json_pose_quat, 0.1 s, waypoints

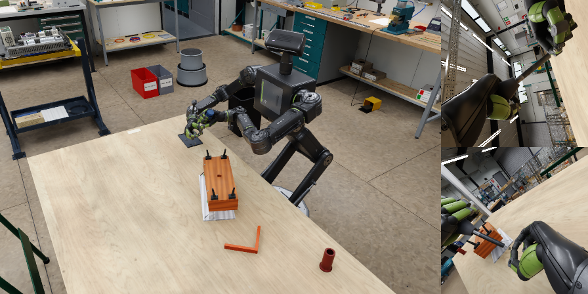R 432 -164 108, -17 96 -22, 98 17 0, 0, tips 18 39 106, 19 51 108, 6 45 63, -10 43 56, -22 41 51. L 473 -85 224, 92 32 -21, -37 87 -31, 0, tips 16 -43 124, 17 -53 123, 6 -42 79, -10 -38 75, -23 -36 73. Base. Camera 1193 1204 1103, -45 -69 -56, -84 54 2
{"right": {"position": [0.432, -0.164, 0.108], "rotation": [0.478, -0.503, -0.598, -0.401], "gripper": 0.000, "thumb": [0.018, 0.039, 0.106], "index": [0.019, 0.051, 0.108], "middle": [0.006, 0.045, 0.063], "ring": [-0.010, 0.043, 0.056], "little": [-0.022, 0.041, 0.051]}, "left": {"position": [0.473, -0.085, 0.224], "rotation": [0.630, -0.251, 0.735, 0.003], "gripper": 0.000, "thumb": [0.016, -0.043, 0.124], "index": [0.017, -0.053, 0.123], "middle": [0.006, -0.042, 0.079], "ring": [-0.010, -0.038, 0.075], "little": [-0.023, -0.036, 0.073]}, "base": [0.000, 0.000, 0.000]}

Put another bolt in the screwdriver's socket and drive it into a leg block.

{"right": {"position": [0.432, -0.161, 0.113], "rotation": [0.479, -0.502, -0.598, -0.401], "thumb": [0.018, 0.043, 0.104], "index": [0.020, 0.047, 0.105]}, "left": {"position": [0.473, -0.085, 0.225], "rotation": [0.628, -0.248, 0.737, 0.006], "thumb": [0.018, -0.057, 0.119], "index": [0.019, -0.041, 0.118], "middle": [0.006, -0.044, 0.073], "ring": [-0.010, -0.041, 0.066], "little": [-0.021, -0.039, 0.060]}, "base": [0.000, -0.001, 0.000]}
